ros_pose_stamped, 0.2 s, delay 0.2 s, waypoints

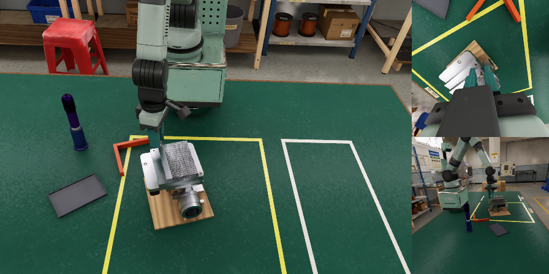R 393 -81 177, 0 1 -100, -97 25 1, 21. Camera 1090 14 869, -72 4 -70, 1 100 5
pose: {position: {x: 0.3929, y: -0.0806, z: 0.1773}, orientation: {x: -0.614, y: 0.789, z: 0.006, w: 0.002}}
gripper: {position: 0.0206}

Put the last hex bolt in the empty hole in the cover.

pose: {position: {x: 0.3931, y: -0.0805, z: 0.1768}, orientation: {x: -0.615, y: 0.789, z: 0.007, w: 0.001}}
gripper: {position: 0.0176}
